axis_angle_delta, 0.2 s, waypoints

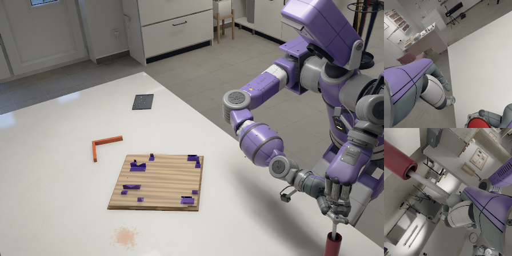R 437 343 230, 51 86 0, -86 51 -1, 0, tips 35 63 103, 20 37 67, 6 36 66, -10 34 60. L 471 331 319, 0 0 -100, -97 -25 0, 5, tips 15 -32 124, 15 -62 125, 7 -44 74, -10 -41 66. Base. Camera 1095 759 983, -42 -73 -55, -85 53 -6

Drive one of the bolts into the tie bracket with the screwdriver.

right position: 0.0 0.0 2.8; rotation: -0.65 0.54 0.53 0.4; thumb: 0.0 0.2 -0.1; index: 0.0 0.8 -0.8; middle: 0.0 0.7 -0.7; ring: -0.1 0.9 -0.7
left position: 0.0 0.0 0.0; thumb: 0.0 0.1 0.0; middle: 0.0 0.0 0.0; ring: 0.0 0.0 0.0
base: 0.0 0.0 0.0
